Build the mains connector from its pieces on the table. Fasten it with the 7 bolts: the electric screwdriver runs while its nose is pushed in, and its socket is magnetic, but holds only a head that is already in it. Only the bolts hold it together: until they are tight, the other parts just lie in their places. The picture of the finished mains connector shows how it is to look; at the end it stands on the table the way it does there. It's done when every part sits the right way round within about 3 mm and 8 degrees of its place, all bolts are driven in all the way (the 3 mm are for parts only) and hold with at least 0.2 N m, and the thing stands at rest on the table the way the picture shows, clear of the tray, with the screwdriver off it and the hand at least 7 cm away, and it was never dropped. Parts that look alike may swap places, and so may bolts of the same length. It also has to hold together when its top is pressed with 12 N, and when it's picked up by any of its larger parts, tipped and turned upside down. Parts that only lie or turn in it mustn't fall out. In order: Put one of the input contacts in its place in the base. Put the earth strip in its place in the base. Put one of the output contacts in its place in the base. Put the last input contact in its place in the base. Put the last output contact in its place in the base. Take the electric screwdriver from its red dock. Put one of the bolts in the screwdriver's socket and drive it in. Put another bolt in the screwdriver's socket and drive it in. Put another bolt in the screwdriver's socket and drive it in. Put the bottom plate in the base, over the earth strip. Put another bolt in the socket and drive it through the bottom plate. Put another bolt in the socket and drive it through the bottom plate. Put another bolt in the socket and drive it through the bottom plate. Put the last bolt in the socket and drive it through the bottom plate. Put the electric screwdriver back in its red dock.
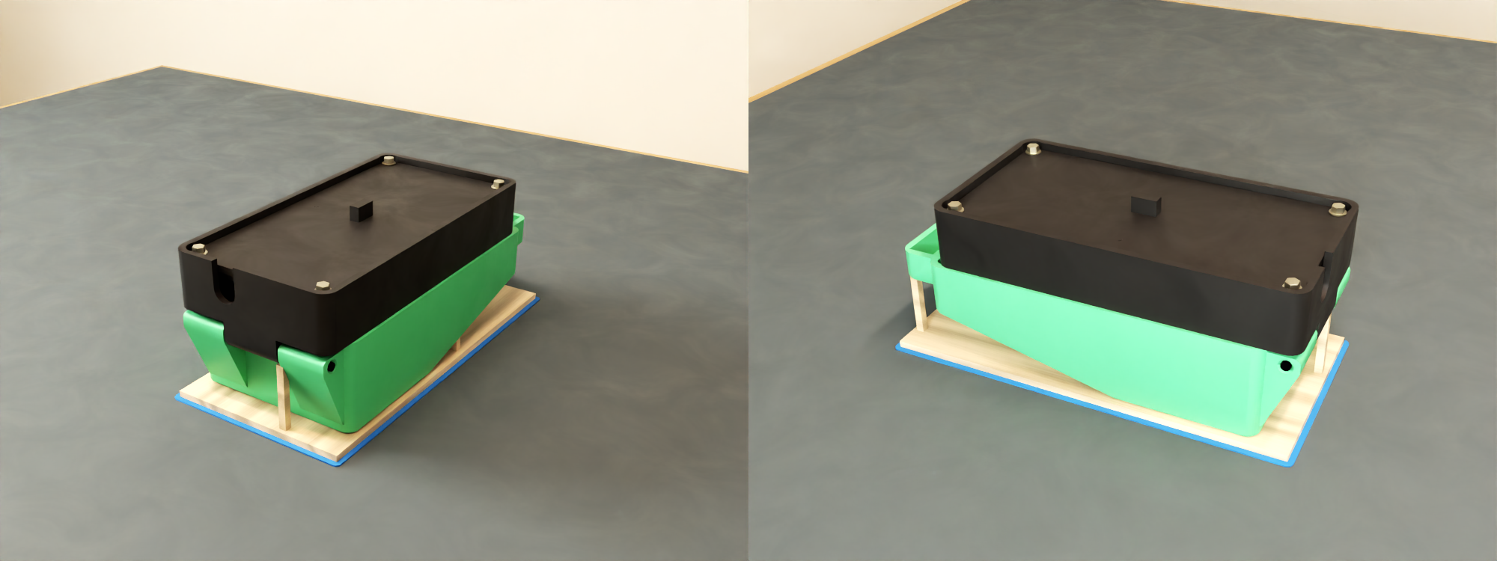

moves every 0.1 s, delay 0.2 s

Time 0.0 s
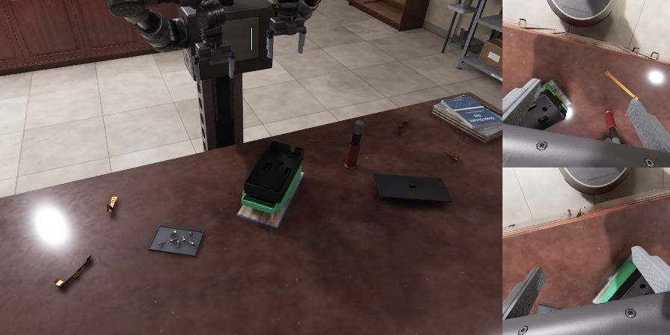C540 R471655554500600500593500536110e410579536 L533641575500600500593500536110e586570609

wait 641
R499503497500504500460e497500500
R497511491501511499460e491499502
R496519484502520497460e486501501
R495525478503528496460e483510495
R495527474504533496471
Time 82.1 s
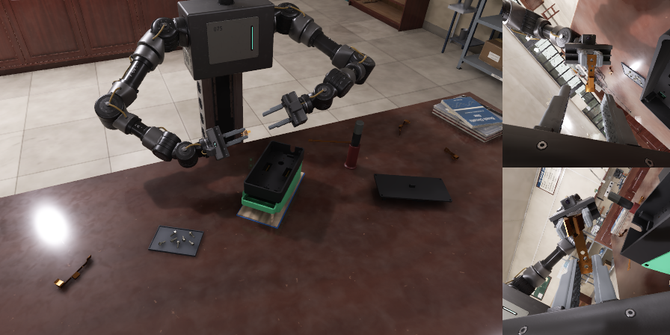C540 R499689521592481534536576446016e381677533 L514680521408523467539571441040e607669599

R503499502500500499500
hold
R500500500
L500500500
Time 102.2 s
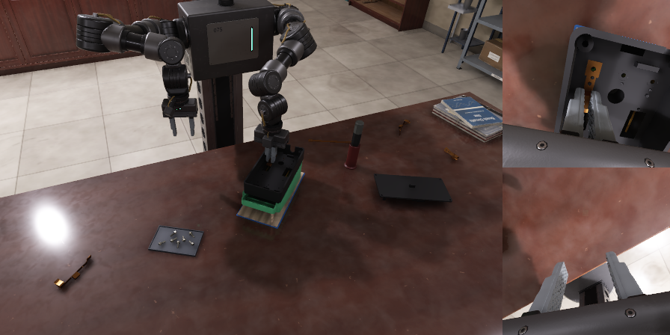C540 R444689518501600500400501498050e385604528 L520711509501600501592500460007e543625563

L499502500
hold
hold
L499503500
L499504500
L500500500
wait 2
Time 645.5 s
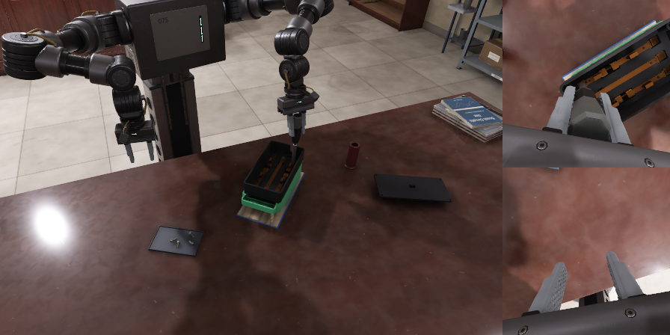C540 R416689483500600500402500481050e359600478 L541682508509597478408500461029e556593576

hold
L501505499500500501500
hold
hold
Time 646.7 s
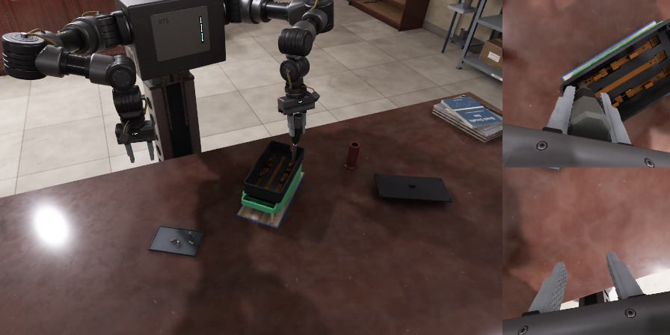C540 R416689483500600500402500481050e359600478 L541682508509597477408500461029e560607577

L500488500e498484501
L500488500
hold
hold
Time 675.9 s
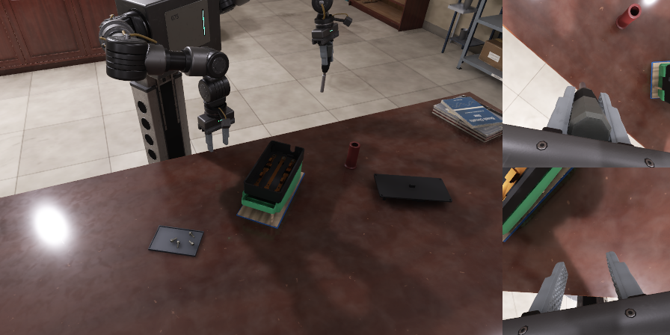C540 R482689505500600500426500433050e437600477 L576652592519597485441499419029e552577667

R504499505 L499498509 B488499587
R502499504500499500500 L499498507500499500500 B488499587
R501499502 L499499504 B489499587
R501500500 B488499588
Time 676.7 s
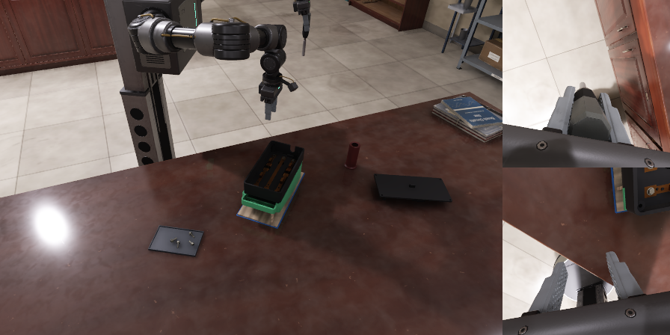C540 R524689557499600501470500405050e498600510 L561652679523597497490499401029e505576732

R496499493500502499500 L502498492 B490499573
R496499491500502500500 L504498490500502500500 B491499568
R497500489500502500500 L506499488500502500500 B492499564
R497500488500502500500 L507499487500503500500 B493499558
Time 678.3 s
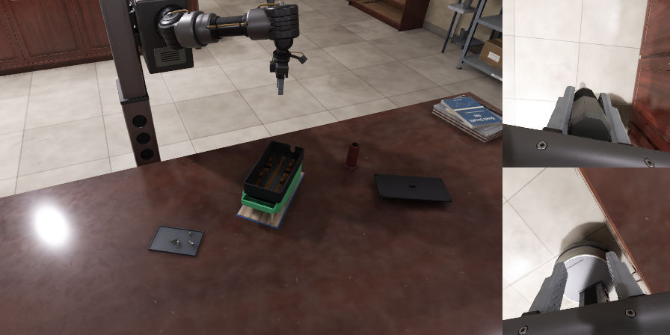C540 R533689596500600501501501400050e530600540 L531651724524597505522499402029e464577750

R502501503 L501501503 B554500502
B560500501
R500500500 B566500501
R500501499 B570500501
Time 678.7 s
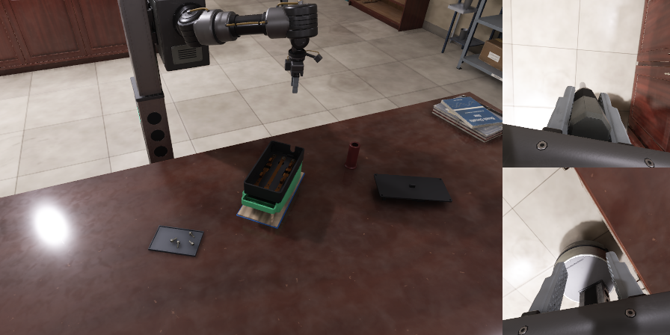C540 R553689603500600500500500400050e550601547 L550652731524597504522499402029e483577757

R500501499 L502500500 B571500501
B571500500
L501500499 B568500500
B564500500
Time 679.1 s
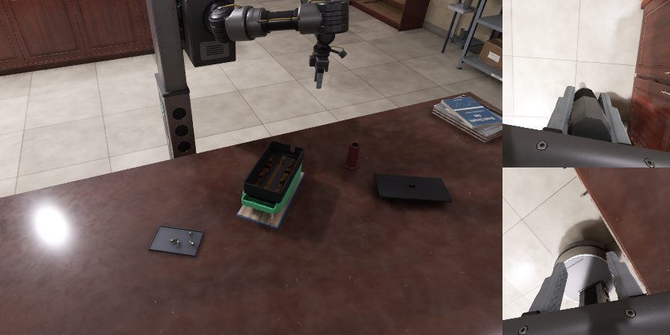C540 R579690613499600500501500400050e577601557 L578652741523597504522499402029e510577767

B558500500
R499499499 L498498500 B551500500
B544500500
B533500500
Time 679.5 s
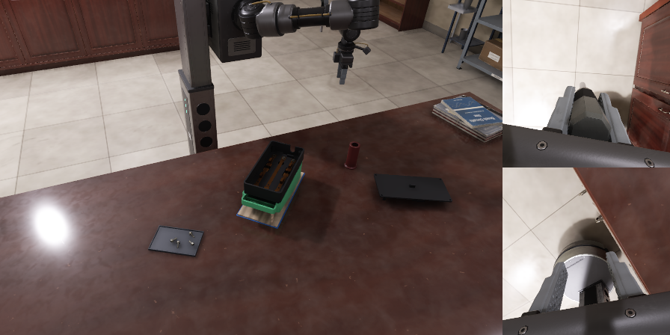C540 R604690622499600500500500400050e600601566 L602652750523597504522499402029e534577775

B522500500
B511500499
R496498498 L497496497
R497499498 L498497497501501500500
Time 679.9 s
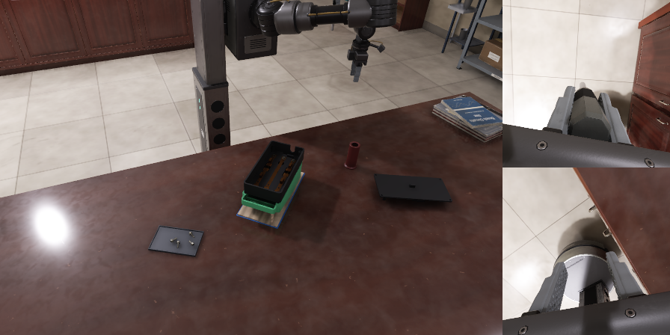C540 R616690627499600500501500400050e610601569 L614653755523597504522499402029e543577779

hold
hold
hold
Le499497501
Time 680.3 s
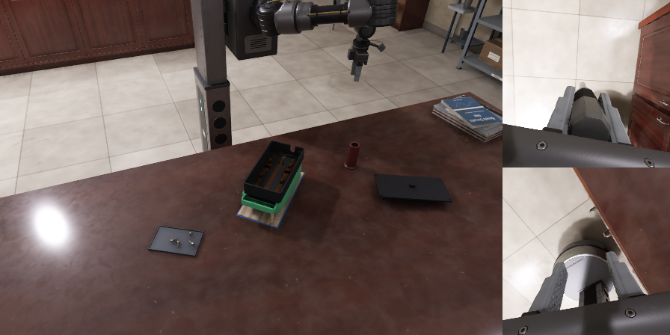C540 R615689626500600501501501400050e610601569 L613652754523597505521500402029e544577778

R499499501 L498499502
L498498501
hold
hold
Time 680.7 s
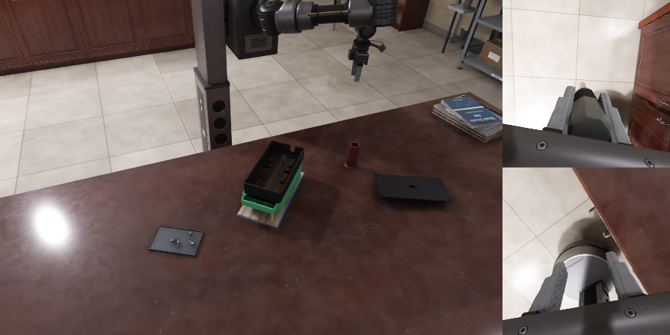C540 R615689626500600500500500400050e610600569 L614652754523597505521500402029e544576779

R500500500
hold
L499499500
hold
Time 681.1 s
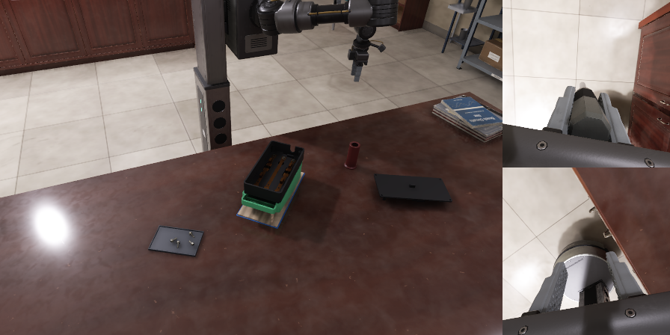C540 R615690626500600500500500400050e610600569 L614652754523597505521500402029e544576778

hold
R500500499 L500499499 B502500496
R498500495500501500500 L503499495500501500500 B508500487
R497500486500503500500 L510499486500503500500 B517500473
R496501478500505500500 L517500477500505500500 B526499459
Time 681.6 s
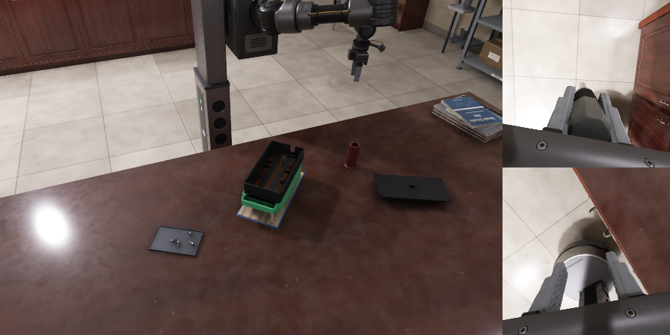C540 R615689625500600500500500400050e609600567 L615652753523597504520500402029e547576778

R495502473500506501500 L521501470500506501500 B534498448
R492502473500506501500 L519500469501506501500 B540498439
R489501477501505500500 L514499473501505500500 B545497432
R489500483500504500500 L508499479500504499500 B548497426
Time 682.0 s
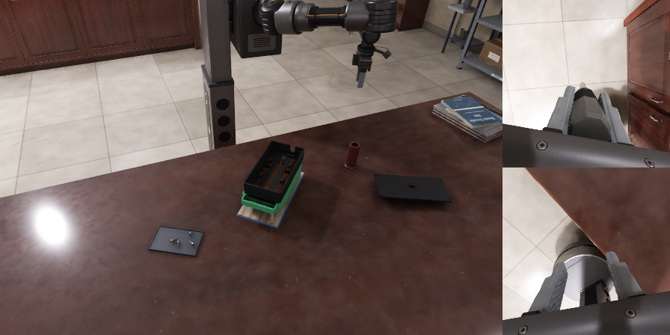C540 R617689604500600500480500402050e602601545 L642652729523597499500499400029e581577761

R489499487500504500500 L505498482499504499500 B550497422
R493500491 L503499487 B550497422
R495500494500502500500 L501499491500502500500 B550496421
L500499496 B547497427
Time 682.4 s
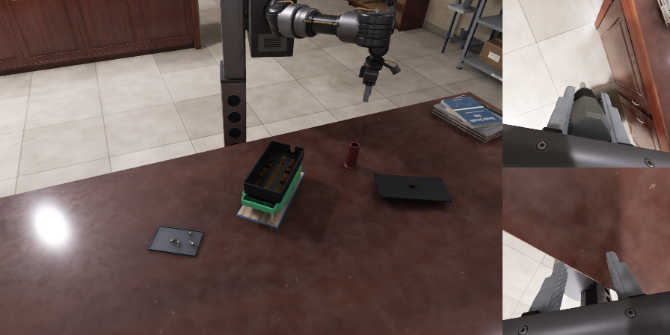C540 R617689576500600501455501411050e589603522 L675652691523597493474499404029e622577736

R502499502500499500500 L498498504500499500500 B542497435
R508499508500497500500 L498498516500497499500 B534498446
R512498513499496500500 L497497524500496499500 B528498456
R516498515499495500500 L498497529500495500500 B520499471
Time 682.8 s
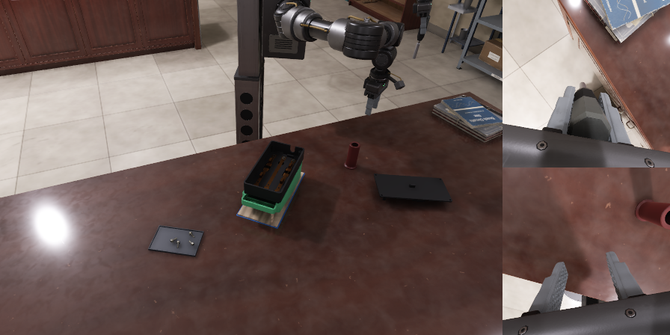C540 R616690555500600501437501422050e579602510 L696653655520597489455500411029e652577714

R520498517500494500500 L500498533499494500500 B511499484
R522499518500494500500 L500499536499493500500
R519499517500495499500e523495514 L499498533500494500500
R513498513500496499500 L497497524500496500500
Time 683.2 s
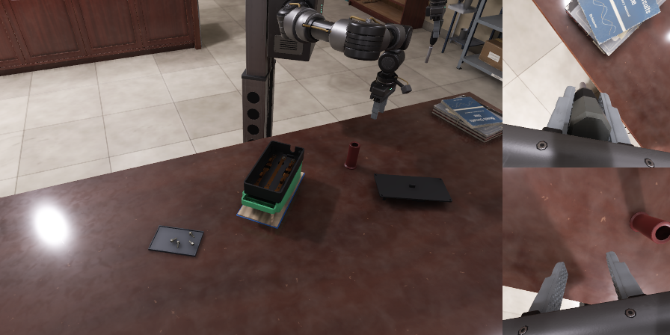C540 R623690552499600501437500422050e585602511 L703653652521597489454500411029e661577717

R507499507 L499498513
R503501501500499500500
R502501499 L500499500
R501500500
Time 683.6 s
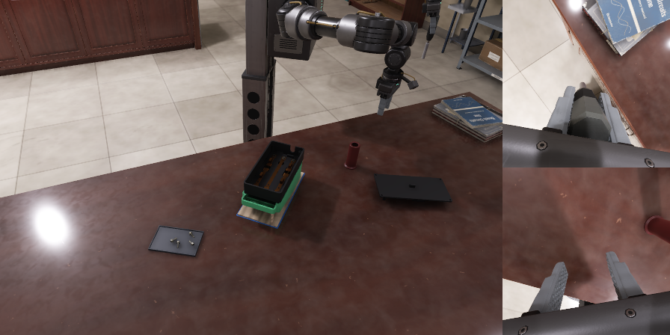C540 R627689557500600501441500419050e590600514 L702652661522597490459499409029e661577722

R500499502 L499498503500499500500
hold
hold
hold
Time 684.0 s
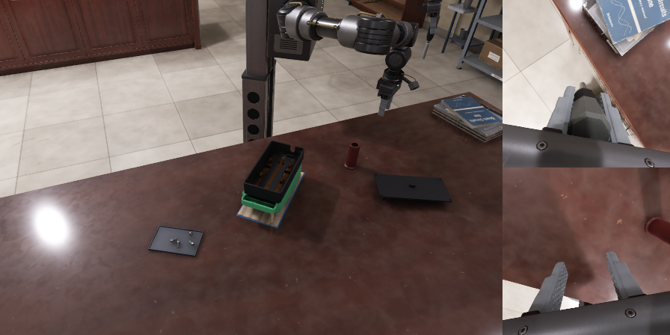C540 R628689557500600501441500419050e590600514 L702652661522597490459500409029e661577722

hold
hold
hold
hold
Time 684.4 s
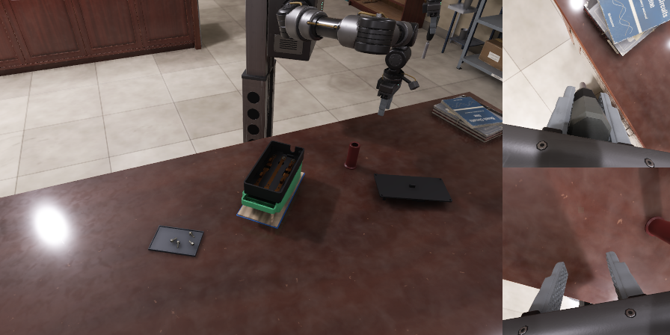C540 R628690557500600501441500419050e590600514 L702652661521597490459500409029e661577722

hold
hold
hold
hold
hold
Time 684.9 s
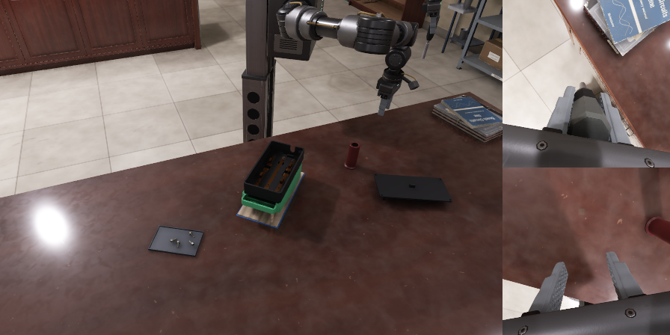C540 R628690557500600501441500419050e590600514 L702652661522597490459500409029e661577722

R500500498500501500490
R501502490500507500500e495496498
R503504480500514500500e491494496
R505505471500522500500
R506506466500528500500
R506507465500532501500
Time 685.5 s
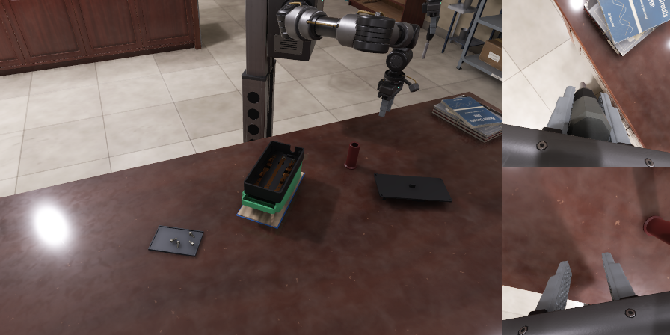C540 R629691552500600500431500427040e587599512 L702652661521597490459500409029e660577722

R506506467499532501500
R506505470499533501500
R505505473499533500500e494504496
R505505474499533500500
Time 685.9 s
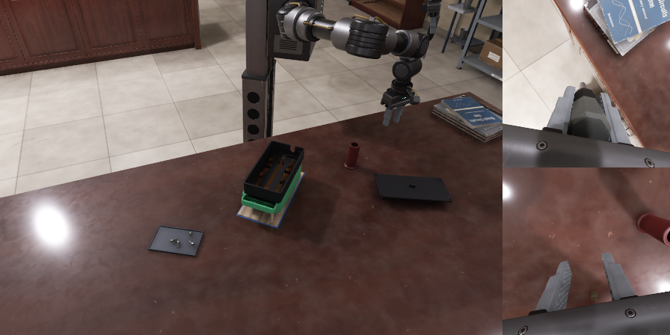C540 R632693538499600501407499462040e583603509 L702652661522597490459500409029e660577722

R505505473499533500500
R505504473499533500500
R505504474499533500500
R505504476499533500500
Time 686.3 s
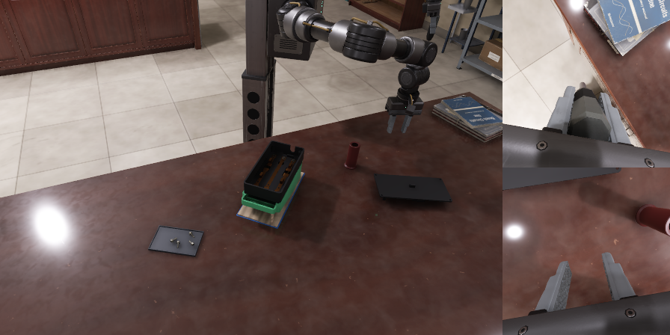C540 R634695528498600501400498508040e581605508 L702652661522597490459500409029e661577722

R505504476499533501500
R504504475499533501500e502503501
R504504475499532500500
R504504474499533500500e503498502
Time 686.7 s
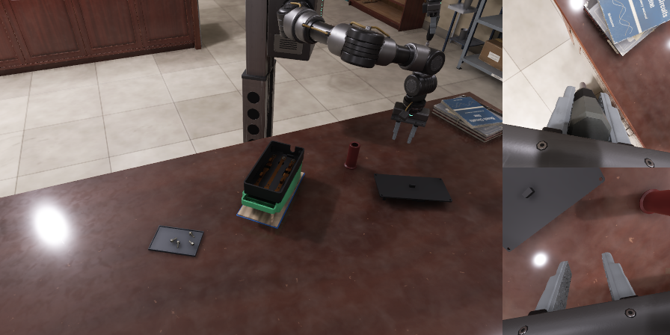C540 R636697518497600501414497552040e581607508 L702652661522597490459500409029e660577722

R504505473499533500500
R505506471498532500500
R505507470498533501500
R506507469499533501500
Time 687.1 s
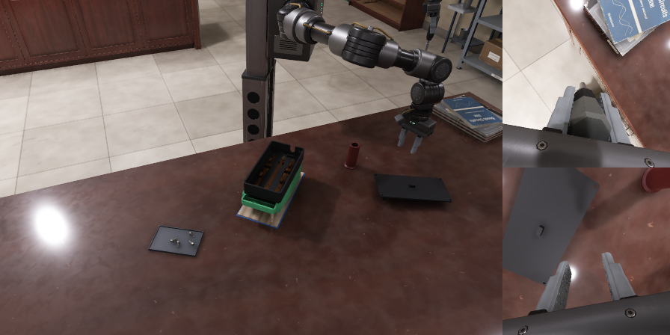C540 R638699507497600501446498584040e583608509 L702652661522597490459500409029e660577722

R505508468499532500500
R505510467498528500500
R505511469498523500500
R504513479499514500500
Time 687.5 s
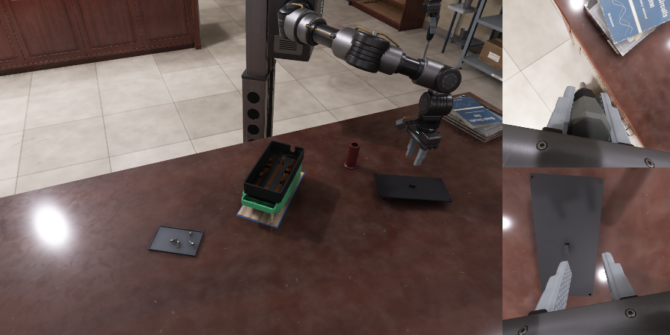C540 R640702494496600501488499599040e588613511 L702652661522597490459500409029e660577722

R503514489499507500500
R501510496
R500504499
hold
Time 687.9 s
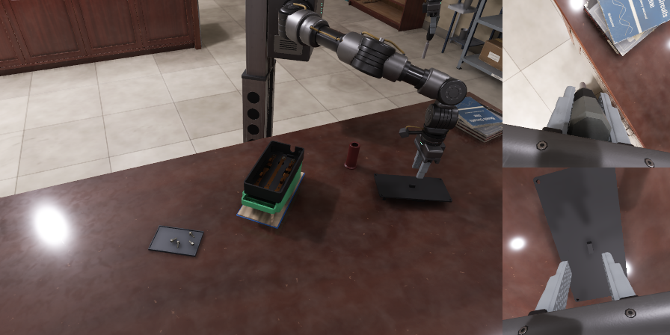C540 R641708487496600501507500600040e593618514 L702652661521597490459500409029e660577722

hold
hold
hold
hold
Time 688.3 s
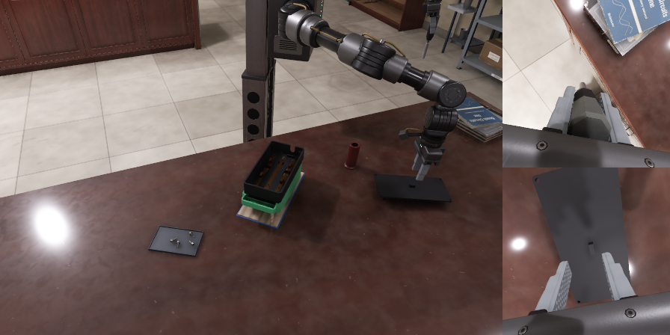C540 R641708487496600500506500600040e593618514 L702652661522597490459500409029e660577722

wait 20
R500503501500500500484
R500513503
R501523505
R501529505e505515504
R501527505
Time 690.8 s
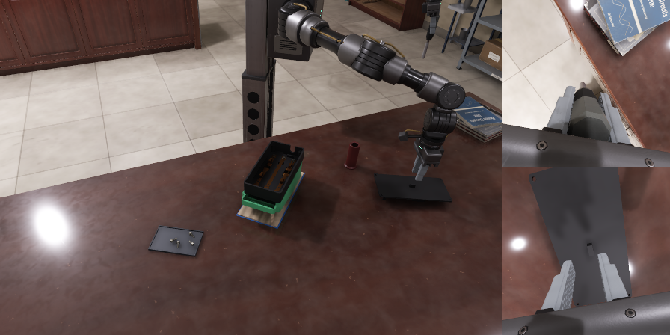C540 R642713488496600500506500600024e594621515 L702652661522597490459500409029e660577722

R500521503
R499515502
R499511501
R499508501
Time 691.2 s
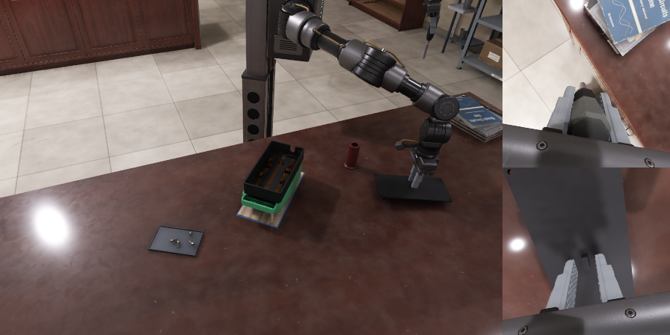C540 R642722489496600500506500600024e595626516 L702652661521597490459500409029e660577722

R500504500
hold
hold
R500500500500500500476
